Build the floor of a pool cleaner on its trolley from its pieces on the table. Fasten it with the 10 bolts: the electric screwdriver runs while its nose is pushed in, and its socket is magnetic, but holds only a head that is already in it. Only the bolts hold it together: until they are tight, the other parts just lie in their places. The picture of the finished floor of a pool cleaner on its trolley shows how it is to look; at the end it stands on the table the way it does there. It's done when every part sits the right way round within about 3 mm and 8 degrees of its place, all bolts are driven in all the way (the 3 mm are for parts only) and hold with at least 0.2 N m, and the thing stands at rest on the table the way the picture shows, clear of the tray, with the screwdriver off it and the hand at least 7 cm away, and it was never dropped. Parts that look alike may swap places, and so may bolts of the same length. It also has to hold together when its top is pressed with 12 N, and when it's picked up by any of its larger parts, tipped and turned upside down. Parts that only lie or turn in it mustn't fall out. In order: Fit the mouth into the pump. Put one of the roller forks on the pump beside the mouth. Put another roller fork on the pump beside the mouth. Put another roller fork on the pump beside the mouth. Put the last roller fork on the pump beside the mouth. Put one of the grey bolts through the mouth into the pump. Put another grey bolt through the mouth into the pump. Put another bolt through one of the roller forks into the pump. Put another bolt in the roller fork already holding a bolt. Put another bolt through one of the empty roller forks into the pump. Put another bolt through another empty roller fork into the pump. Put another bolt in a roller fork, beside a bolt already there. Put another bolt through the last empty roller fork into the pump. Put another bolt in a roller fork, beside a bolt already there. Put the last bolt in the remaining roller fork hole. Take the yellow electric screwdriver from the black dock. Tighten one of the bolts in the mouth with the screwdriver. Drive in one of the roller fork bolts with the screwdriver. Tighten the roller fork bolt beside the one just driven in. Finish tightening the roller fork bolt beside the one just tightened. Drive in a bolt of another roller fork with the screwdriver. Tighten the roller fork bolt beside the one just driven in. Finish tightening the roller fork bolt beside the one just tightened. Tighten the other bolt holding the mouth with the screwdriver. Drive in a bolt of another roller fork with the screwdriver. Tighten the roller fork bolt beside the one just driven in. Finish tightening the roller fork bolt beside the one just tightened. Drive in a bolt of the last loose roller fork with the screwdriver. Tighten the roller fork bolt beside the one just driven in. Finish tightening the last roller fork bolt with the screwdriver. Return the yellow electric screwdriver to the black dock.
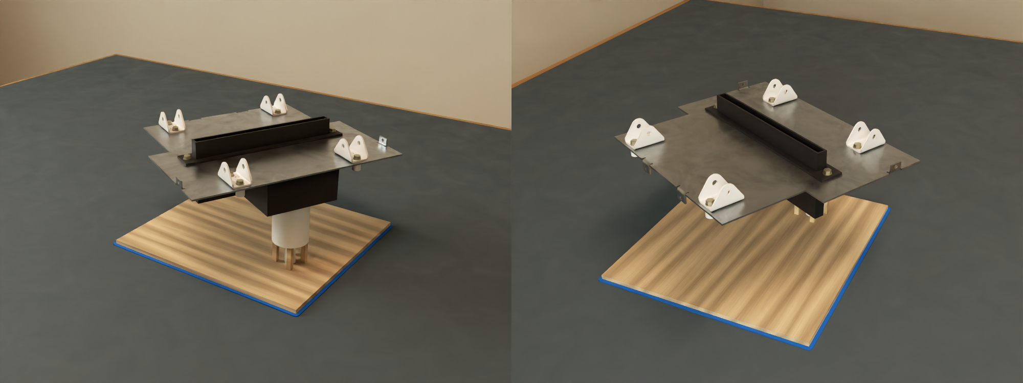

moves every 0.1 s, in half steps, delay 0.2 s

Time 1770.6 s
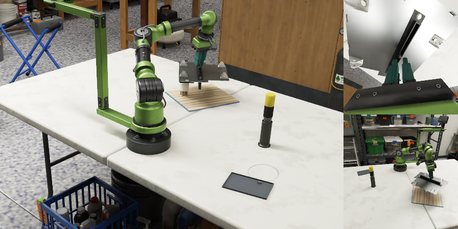C526 R542676754484597520421500439013e482632708

R500506500500496500500
hold
hold
R500500500
hold
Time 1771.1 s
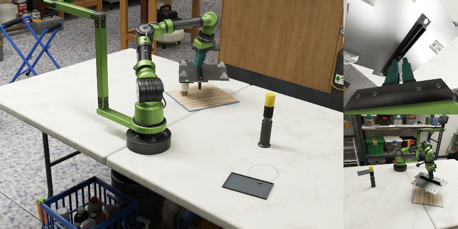C526 R541677754482597518427499432013e483630708

hold
hold
hold
R501500498
R500500497500500497486
R500500497
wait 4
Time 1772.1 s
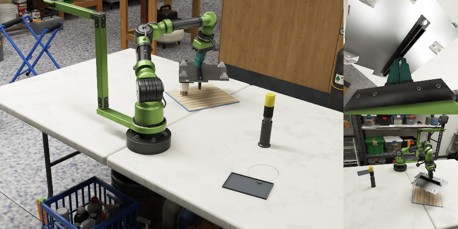C526 R541677753483597518427500432006e482631708

hold
hold
hold
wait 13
R500494500
R500476500
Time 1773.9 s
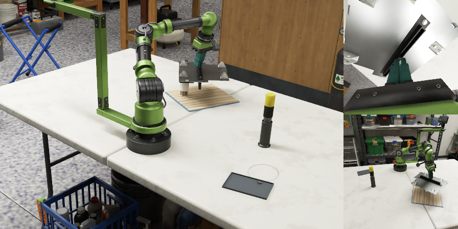C526 R541677753483597518427500432006e482631708

R499452502500498500500
R494430505500490500500
R486416510498480499500e528438468
R478408516498472499500e539434459
R470408525500466500500e551440460
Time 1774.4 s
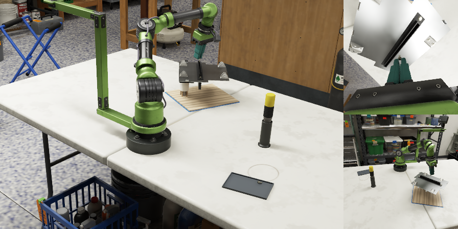C526 R540663755482597516433500426006e486621703

R460422533500462500500e551462470
R452448540501460498500e545486485
R449494544500460497500e530506502
R450536543501460498500
R461574534500462500500
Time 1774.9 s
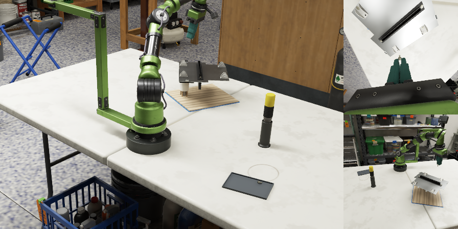C526 R529647764479597509462500408006e497613697

R471594523500464500500
R476598520501466498500
R478590516501470498500
R487572511498480499500
R495552504500490500500
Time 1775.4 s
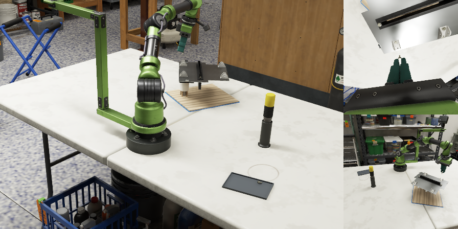C526 R520672770478597501496500400006e493619702

R499534502
R500520500
R500510500
hold
hold
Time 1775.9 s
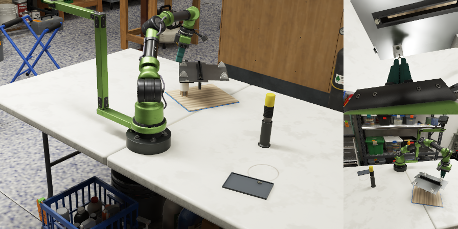C526 R519679771478597501498500400006e492621704

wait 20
R500500500500500497500
R500500500503502490500
R499500502504502483500
R498502503503502485500
R499502502501502491500
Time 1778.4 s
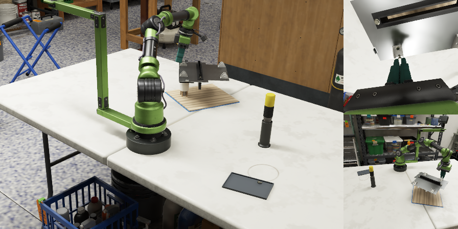C526 R519679771482598502497502400006e488620703

hold
hold
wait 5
R500502500
R500508500
R498510499
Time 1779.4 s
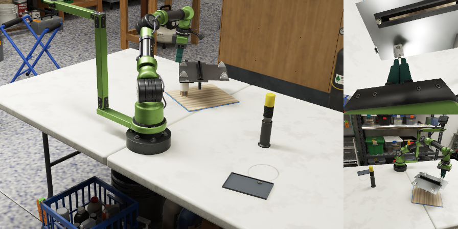C526 R519679771488599503497503400006e486619702

R498506499
hold
hold
hold
hold
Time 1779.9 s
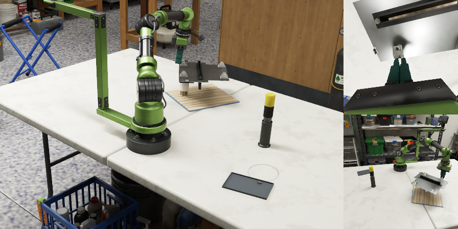C526 R519680771488599503497503400006e485620702

hold
hold
hold
R499500502500498497500
R497500500500498497514
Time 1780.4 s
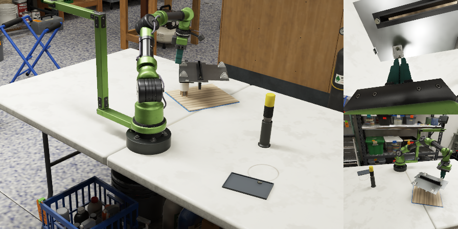C526 R519680771488599503497503400006e485620702

R497500500500498497504
hold
hold
hold
hold
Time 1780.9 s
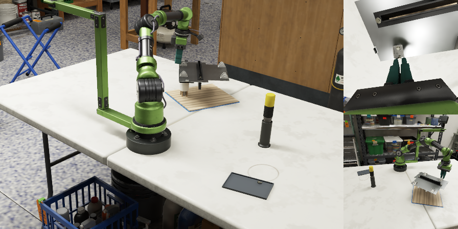C526 R518680771490599503498503400016e485620702

hold
hold
hold
hold
hold
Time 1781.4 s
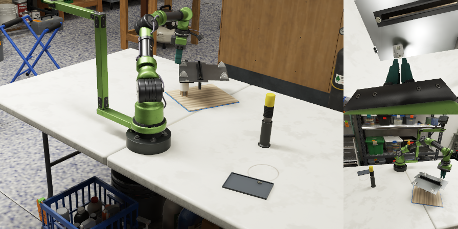C526 R519680771490599503498503400010e485620702

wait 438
R498490499500502500500
R492474497
R493464485502514501503
R506468465502534501500e491452464
R516478447500550500500e495440452
R521482439499556502500e496442448
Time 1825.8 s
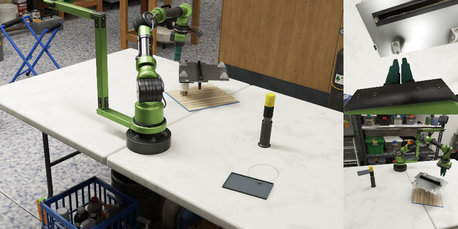C526 R519674766490599506481504402010e483614698

R525486434499560502500e502444445
R528490434497560500500e510446441
R528494434497560500500e514450439
R529496432500560500500e517454438
R529500432500560500500e520458438
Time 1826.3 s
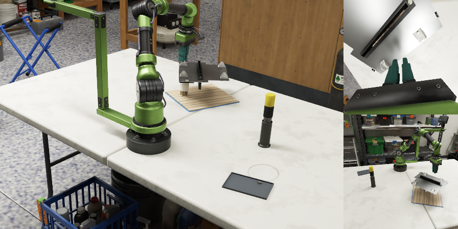C526 R525671750493599509436503423013e485599683

R528506434499560502500e519466442
R528510434499560502500e517472446
R527512431500560500500e515474444
R528510429500560500500
R528510429499560502500
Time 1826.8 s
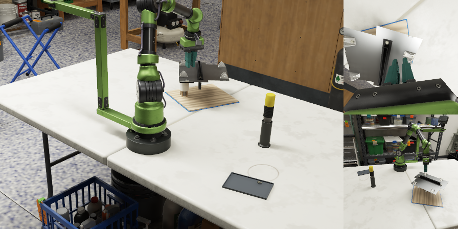C526 R534673730500599512404503473013e490589666

R529512432497560500500e511486454
R527512431498560499500
R527512431500560500500
R527512431500560500500
R528510429500560500500
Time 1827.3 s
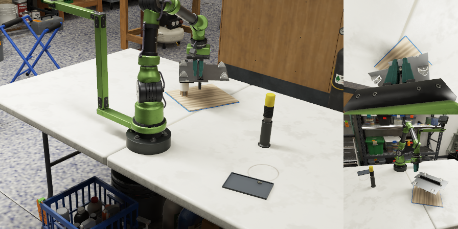C526 R541676714505599511403503523013e493585653

R528510429500560500500
R528510429500560500500
R528510429500562500500
R530510430500562500500
R528510429500560500500
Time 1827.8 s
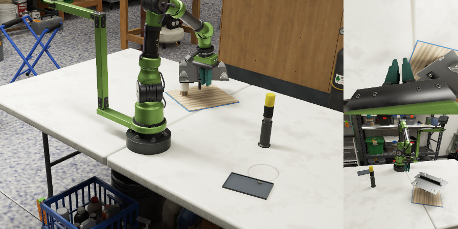C526 R550678693511599506434502575013e496584641

R527510428500560500500
R527510428500560500500
R528510429500560500500
R528512429500560500500
R528510429500560500500
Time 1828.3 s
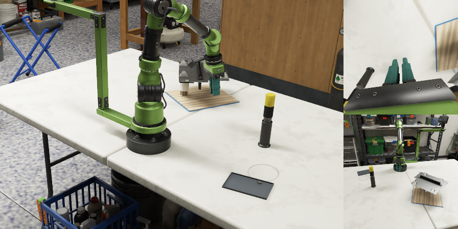C526 R558681674512599500484502599013e497584634

R527510428500560500500
R521508444498546499500
R509504474498522499500
R502500494
R500500500500500500500
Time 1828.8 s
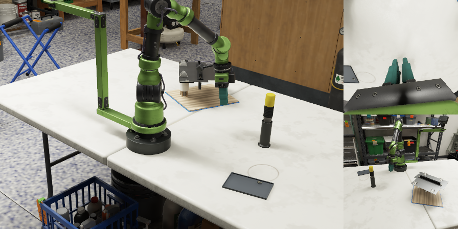C526 R563683661512599495522502597013e497584635

hold
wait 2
R505502486500512500500
R515506459500536500500
R521508436500554500500
R522508427500560500500
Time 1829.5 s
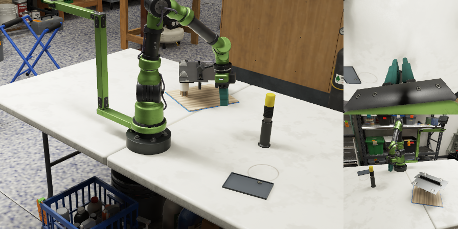C526 R564684657511599494534502594013e497584637

R521508426500562500500
R521506426498562499500e521508557
R518504427498560499500
R516502426500560500500
R515502424500560500500
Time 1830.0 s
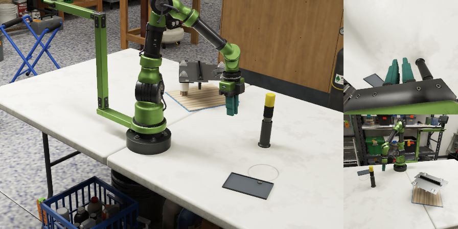C526 R569686639507599489576502565013e502585649

R511502427498558499500
R508502427498558499500
R511500427498560499500
R511500427498560499500
R512500428498560499500
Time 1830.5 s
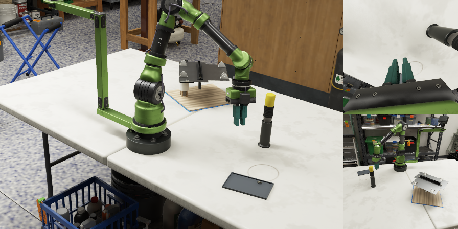C526 R573686619500599487599502515013e514590658

R512500428500560500500
R511504429500558500500
R510510431498558499500
R508516434498560499500
R508524437498560499500
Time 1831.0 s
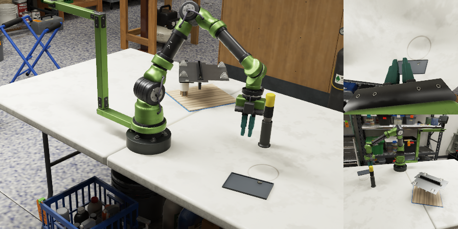C526 R577687598493599488589501455013e532599658

R509532440498558499500
R508538444500558500500
R507544446500560500500
R507546449498560499500
R507546449498558499500
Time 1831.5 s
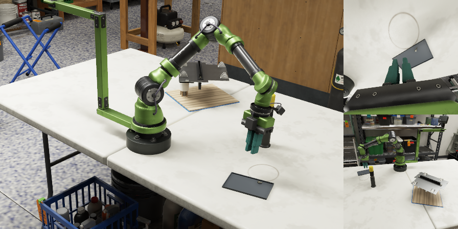C526 R579696582487599494552501414013e550613650

R507546456498548499500
R507548470500534500500
R504542483500520500500
R502530494
R501516498
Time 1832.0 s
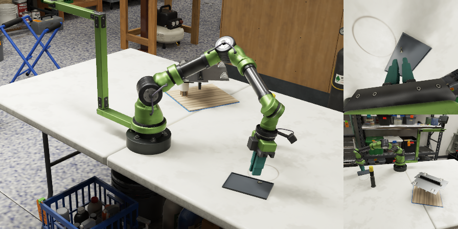C526 R580708573485599499516501401013e560626641

hold
hold
hold
hold
hold
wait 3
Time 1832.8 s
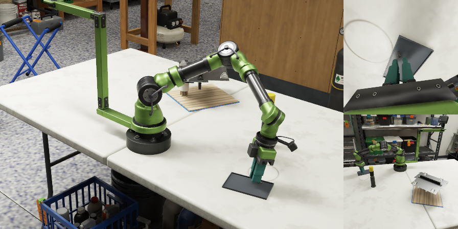C526 R581711573486599499515501401013e560627641

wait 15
R500504500498500499500
R497512500500500497500
R497516500501498496500
R500516500
R500512500
hold
hold
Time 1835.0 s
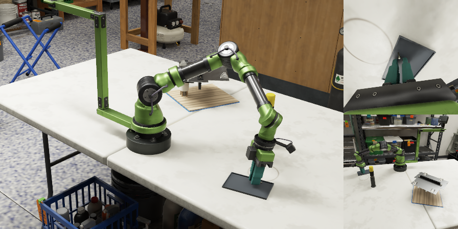C526 R580714573488599498516500401013e561627641

R502500501500500500487
hold
R500500500
hold
hold
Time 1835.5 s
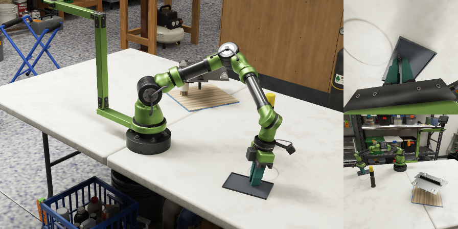C526 R580714573488599498516500401006e561628641

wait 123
R500496500
R500478500
R499458504500496500500
R498444520499482502500
R494440535499466504500
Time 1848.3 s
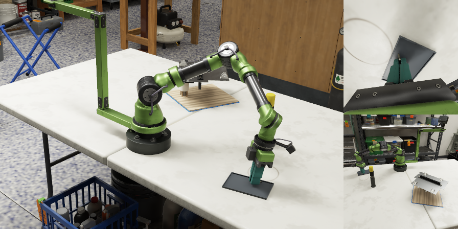C526 R580710573488599498517500401006e559625641

R492440549499452504500e462450549
R490440555498444506500
R490440559497442508500
R491444560497442508500
R490452562497442505500
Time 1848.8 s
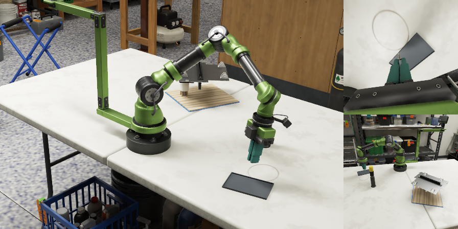C526 R578693586486599490557500418006e547611654

R490464566497444505500
R490478572497444505500
R491490577495444504500
R492496580495444504500
R492498583495442504500
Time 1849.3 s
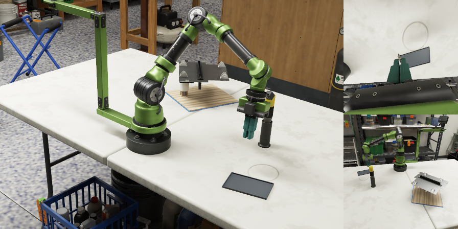C526 R576685602490598481589500454006e528599665

R494498584493442503500
R493500586494444501500
R492500587494444501500
R492500587496442499500
R492498587494442498500
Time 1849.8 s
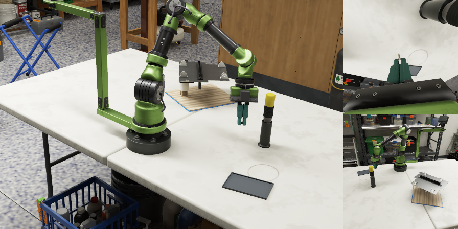C526 R573684625501596473600500506006e508593670

R492498587494442498500
R492500587494442498500
R492500587497442498500
R492496587497442498500
R491496582497446498500e460500498
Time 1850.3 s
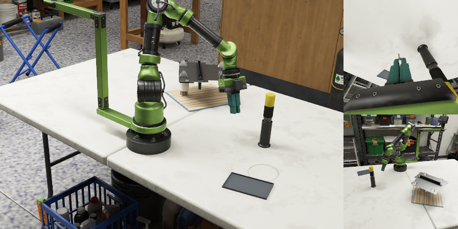C526 R571684648519594472582500557006e492590667

R492496563497460498500e452526554
R493496541498474499500e443564611
R496496534500478497500e443594631
R497496535500476497500e452602616
R498494538500474497500e464600592
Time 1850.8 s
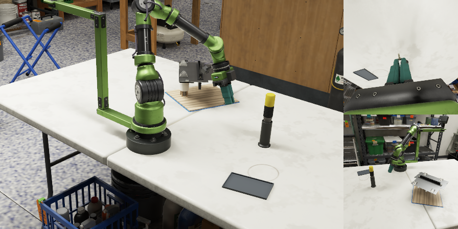C526 R568683665530593479555501583006e478601684

R495492548500468497500e467616584
R491488560500460497500e469632578
R487486570498452496500e473636562
R486482578499446494500e481624543
R484478584499444494500e487606528
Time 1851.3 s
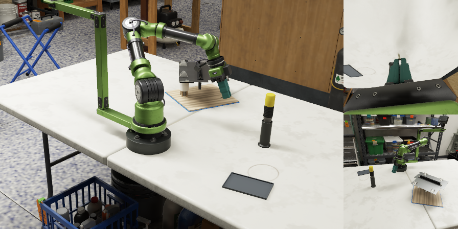C526 R566680678538592488528500596006e468634706

R482474588499442494500e493582517
R479474588501442496500e496560509
R477474587502442497500e499540504
R477474587502442497500e500524503
R477474587503442495500e500512500
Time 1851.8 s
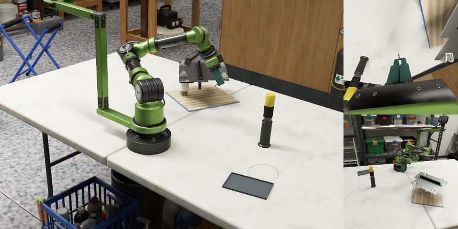C526 R560673703544589512471501596006e466655710

R477474587503442495500e500500500
R476476589503442495500e504494501
R477478587505442496500e512500504
R476482586505442496500e520508507
R475490583505442496500e515498503
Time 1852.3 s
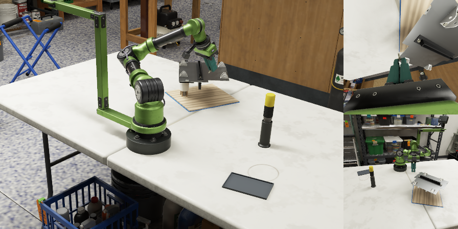C526 R554667727534587537426500567006e467656711

R473502582507442497500
R472508581507444497500
R470512579507444497500e507482500
R474518570506450499500
R483526552504464501500
